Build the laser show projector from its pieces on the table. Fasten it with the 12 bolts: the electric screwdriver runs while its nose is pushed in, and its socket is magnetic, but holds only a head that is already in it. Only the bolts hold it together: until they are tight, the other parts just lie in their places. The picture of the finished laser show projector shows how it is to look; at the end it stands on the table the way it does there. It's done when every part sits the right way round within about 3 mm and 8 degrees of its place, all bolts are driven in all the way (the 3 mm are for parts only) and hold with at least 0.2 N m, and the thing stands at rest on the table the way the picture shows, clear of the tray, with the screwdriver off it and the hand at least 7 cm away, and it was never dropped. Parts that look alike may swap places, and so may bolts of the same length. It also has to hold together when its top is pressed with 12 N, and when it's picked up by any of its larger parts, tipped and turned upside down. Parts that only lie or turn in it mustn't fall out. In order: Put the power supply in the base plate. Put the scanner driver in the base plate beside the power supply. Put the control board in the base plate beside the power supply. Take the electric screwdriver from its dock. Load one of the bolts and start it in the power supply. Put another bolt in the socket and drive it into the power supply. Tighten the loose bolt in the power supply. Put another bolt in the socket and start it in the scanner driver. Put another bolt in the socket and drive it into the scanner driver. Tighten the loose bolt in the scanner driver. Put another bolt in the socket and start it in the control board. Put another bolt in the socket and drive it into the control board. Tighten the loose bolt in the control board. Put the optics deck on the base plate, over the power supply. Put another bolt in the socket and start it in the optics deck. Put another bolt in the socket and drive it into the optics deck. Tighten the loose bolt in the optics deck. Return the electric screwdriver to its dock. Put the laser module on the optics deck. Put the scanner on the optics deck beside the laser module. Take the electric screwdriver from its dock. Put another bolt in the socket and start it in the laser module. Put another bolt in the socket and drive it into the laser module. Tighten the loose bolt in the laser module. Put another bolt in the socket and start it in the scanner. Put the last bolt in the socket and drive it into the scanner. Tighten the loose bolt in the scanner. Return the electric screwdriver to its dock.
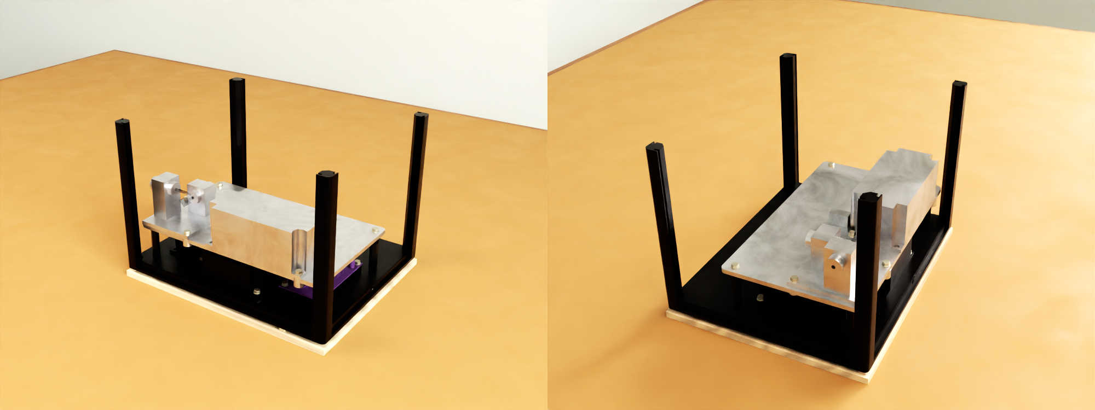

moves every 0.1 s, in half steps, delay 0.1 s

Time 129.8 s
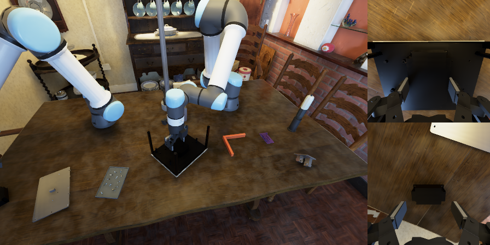C541 R310658325500600500568500427085 L491661391500600500569500572072

hold
hold
hold
hold
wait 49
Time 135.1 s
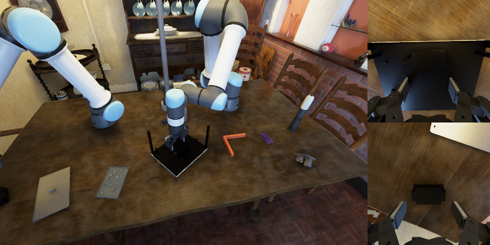C541 R310658325500600500568500427085 L491661391500600500570500571072

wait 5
R497502497499498502500
R488504493495496503500
R476510488492494507500
R461518479487490513500
R449522471481486518500
